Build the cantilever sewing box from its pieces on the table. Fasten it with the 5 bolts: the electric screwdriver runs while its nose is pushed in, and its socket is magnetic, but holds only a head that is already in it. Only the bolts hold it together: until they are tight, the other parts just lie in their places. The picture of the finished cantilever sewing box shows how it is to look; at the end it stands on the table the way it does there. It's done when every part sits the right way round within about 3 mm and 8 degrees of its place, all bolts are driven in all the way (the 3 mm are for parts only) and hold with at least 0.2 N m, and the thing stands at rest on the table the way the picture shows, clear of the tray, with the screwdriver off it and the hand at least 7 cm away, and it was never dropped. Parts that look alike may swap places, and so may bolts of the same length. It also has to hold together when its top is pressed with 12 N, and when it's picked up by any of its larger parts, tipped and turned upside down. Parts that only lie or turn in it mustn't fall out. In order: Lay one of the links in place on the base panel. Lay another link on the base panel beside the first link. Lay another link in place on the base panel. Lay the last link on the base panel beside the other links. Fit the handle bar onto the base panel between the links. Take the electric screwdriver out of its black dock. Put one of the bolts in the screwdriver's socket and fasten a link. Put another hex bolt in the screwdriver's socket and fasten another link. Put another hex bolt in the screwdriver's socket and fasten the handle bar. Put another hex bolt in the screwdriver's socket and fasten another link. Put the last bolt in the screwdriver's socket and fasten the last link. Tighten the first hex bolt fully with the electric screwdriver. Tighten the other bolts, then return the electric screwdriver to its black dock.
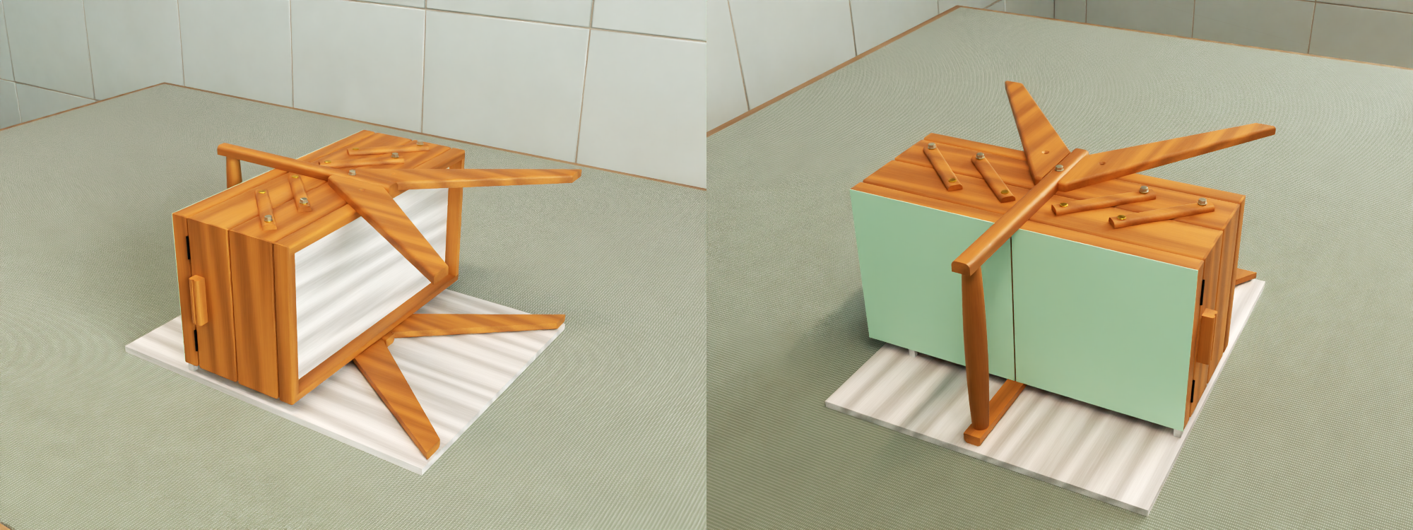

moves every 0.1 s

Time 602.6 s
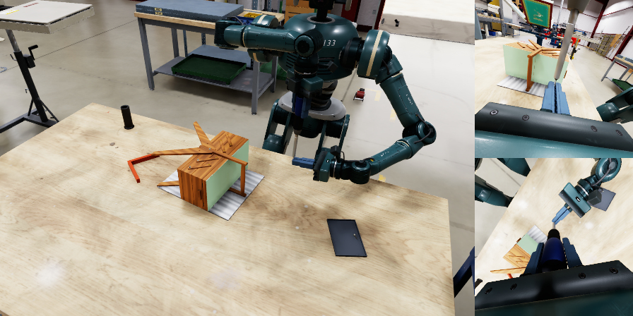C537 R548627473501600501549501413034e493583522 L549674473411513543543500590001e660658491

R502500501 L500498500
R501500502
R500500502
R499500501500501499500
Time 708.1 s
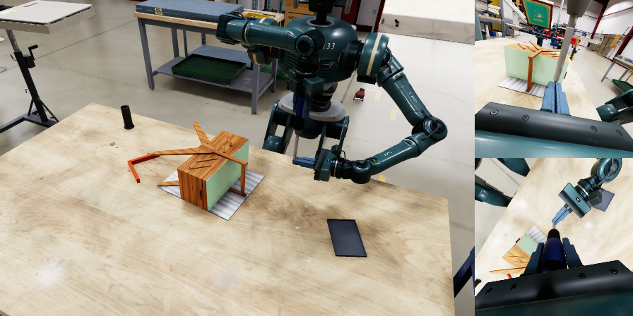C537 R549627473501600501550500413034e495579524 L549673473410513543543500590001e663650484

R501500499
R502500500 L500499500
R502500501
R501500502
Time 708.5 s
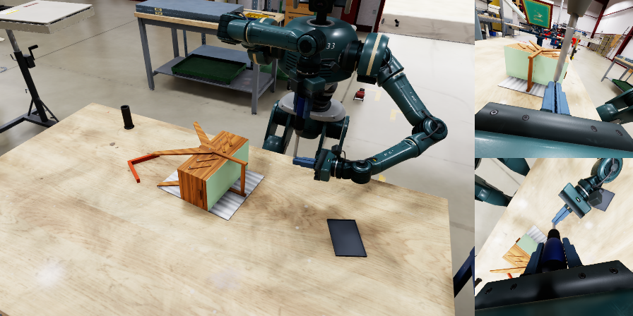C537 R550627473500600501550501413034e496579524 L549673473410513543543500590001e663650484

hold
R499500501500503499500
R499500500501510500500
R500500500501516500500
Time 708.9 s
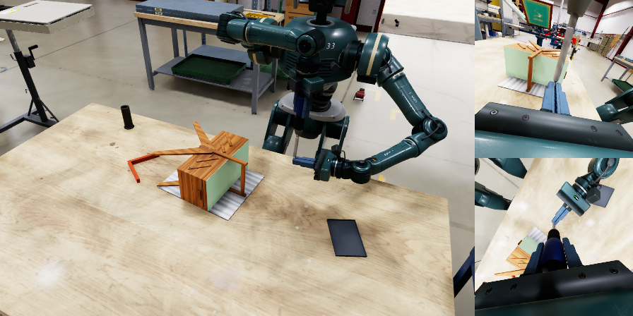C537 R549627473500600501540500409034e495579524 L549673473411513543543500590001e663650484

R500500500500519500500
R500500500500519500500
R500500500500519500500
R500500500500519500500
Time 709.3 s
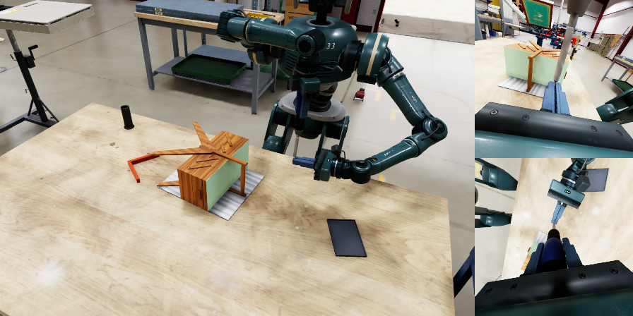C537 R549627473501600500512500401034e496577524 L549673473410513543543500590001e663650484

R500500501500519500500
R500500501500519500500
R500500500500519500500
R500500500500519500500
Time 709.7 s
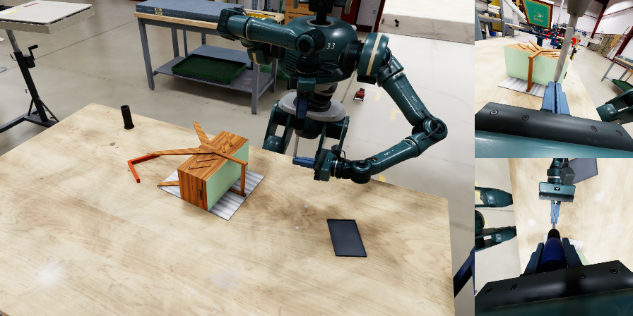C537 R549627473501600500483500402034e496576525 L549673473410513543543500590001e663650484

R500500500500519500500
R500500500500518500500
R500500500500518500500
R501500501500519500500
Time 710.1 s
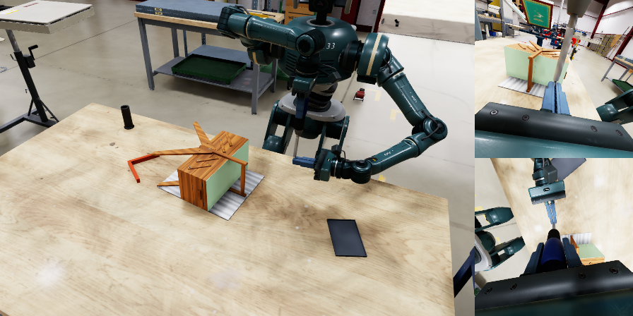C537 R550627473501600500455500411034e496574526 L549673473410513543543500590001e663650484

R501500501500519500500
R500499500500516500500
R500499500500509500500
hold
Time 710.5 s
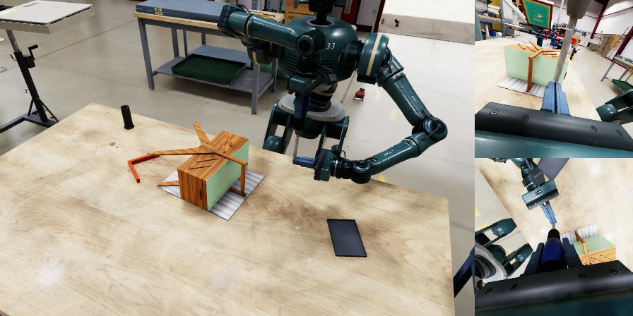C537 R550627473500600500439500421034e497573526 L549673473410513543543500590001e663650484

hold
hold
Re491532488
hold
hold
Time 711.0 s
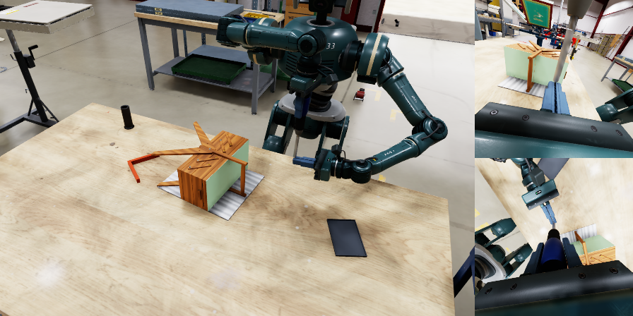C537 R550627473500600499439500421034e495581523 L549673473410513543543500590001e663650484

hold
hold
hold
hold
hold
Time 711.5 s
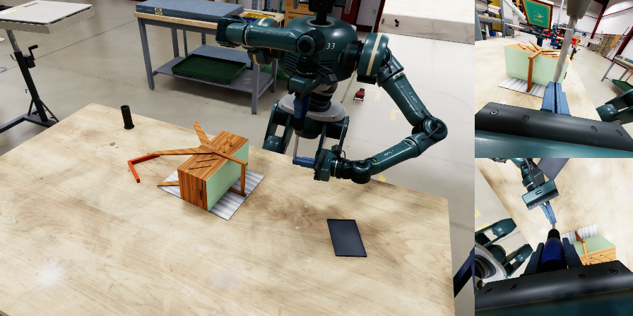C537 R550627473500600500439500421034e494581523 L549673473410513543543500590001e663650484

hold
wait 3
L500500500500500500514
L500500500500500500508
hold
